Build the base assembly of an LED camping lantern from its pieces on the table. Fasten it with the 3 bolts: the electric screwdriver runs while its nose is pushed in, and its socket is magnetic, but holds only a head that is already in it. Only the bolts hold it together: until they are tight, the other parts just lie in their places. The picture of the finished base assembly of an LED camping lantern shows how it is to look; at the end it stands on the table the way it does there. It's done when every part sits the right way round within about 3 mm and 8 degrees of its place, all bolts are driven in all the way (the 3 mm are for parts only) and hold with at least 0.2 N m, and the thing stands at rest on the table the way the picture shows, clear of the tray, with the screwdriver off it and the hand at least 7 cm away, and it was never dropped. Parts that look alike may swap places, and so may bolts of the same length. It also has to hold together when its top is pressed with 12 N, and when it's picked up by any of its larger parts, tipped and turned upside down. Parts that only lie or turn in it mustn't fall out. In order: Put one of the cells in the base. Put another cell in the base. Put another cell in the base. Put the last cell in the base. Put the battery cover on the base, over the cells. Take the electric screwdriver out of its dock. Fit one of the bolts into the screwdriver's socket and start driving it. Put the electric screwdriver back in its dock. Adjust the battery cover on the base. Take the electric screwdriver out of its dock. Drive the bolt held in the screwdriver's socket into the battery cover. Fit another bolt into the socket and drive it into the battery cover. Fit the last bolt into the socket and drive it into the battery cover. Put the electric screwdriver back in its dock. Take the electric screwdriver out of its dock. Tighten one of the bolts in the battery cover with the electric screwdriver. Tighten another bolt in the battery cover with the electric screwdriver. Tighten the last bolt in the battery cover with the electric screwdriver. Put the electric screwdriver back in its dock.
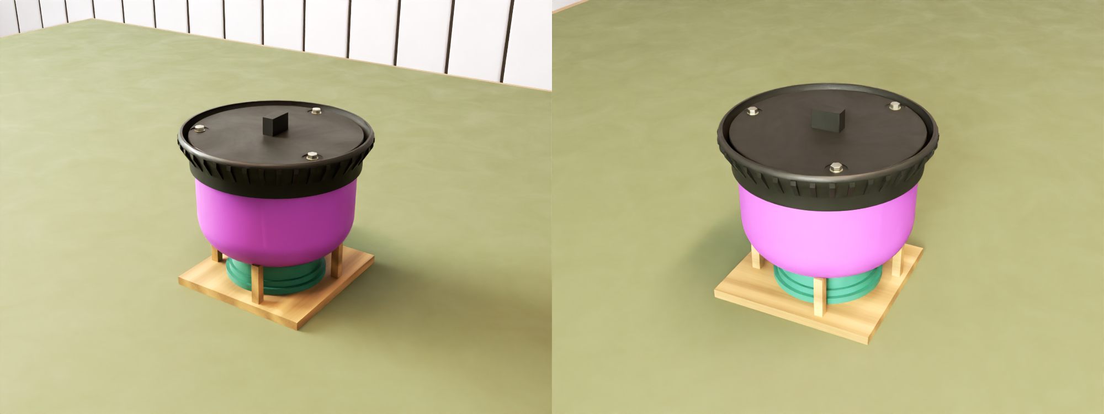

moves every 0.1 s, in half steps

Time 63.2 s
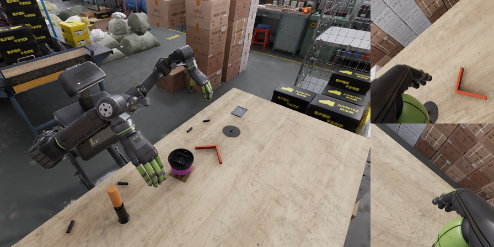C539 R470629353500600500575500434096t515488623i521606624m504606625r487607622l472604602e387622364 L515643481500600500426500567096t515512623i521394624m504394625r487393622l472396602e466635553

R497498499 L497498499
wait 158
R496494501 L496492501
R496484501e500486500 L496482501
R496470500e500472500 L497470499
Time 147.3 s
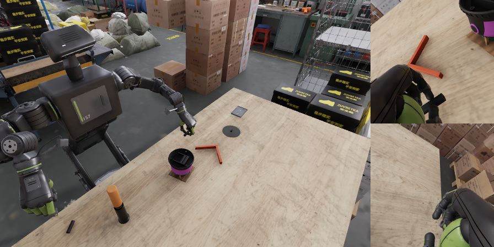C539 R397651332500600500547500412014t517527606i518567608m507544574r490540566l479539560e311621344 L500705474492600497418494556003t518467606i518442608m507455563r490457556l478458551e449668555

L485452408496494508500
L481456403497494510500
L479460403497494510500
L479460405496496508500t501494497
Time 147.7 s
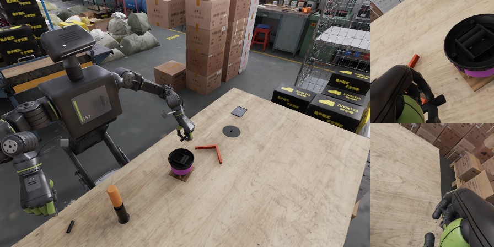C539 R397651332500600500547500412014t517527606i518567608m507544574r490540566l479539560e311621344 L495695451484599495415489552003t516466606i518442608m507455563r490457556l478458551e466671539

L478462406495496508500
L479466403495494508500
L477472404496494508500
L476480407496494506500
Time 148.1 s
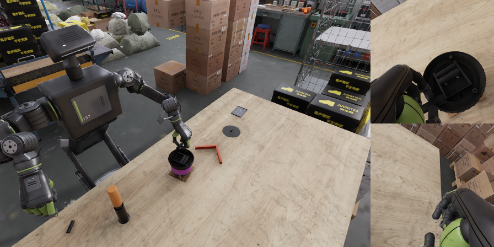C539 R397651332500600500547500412014t517527606i518567608m507544574r490540566l479539560e311621344 L491689432479598493414486549003t517466606i518442608m507455563r490457556l478458551e474677514

L480492424496496506500
L487502447497498503500
L493504475498498501500
Li502507496
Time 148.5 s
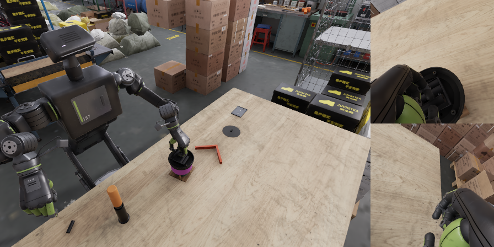C539 R397651332500600500548500412014t517527606i518567608m507544574r490540566l479539560e311621344 L487688419477597490413484547003t517466606i518442608m507455563r490457556l478458551e474679501

hold
hold
hold
Li500507496
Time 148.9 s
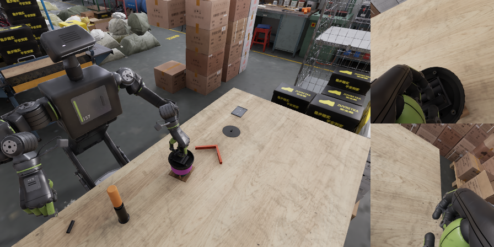C539 R397651332500600500548500412014t517527606i518567608m507544574r490540566l479539560e310621344 L488688420477597490413484547003t517466606i519442608m507455563r490457556l478458551e474679501

hold
hold
hold
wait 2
L501500502
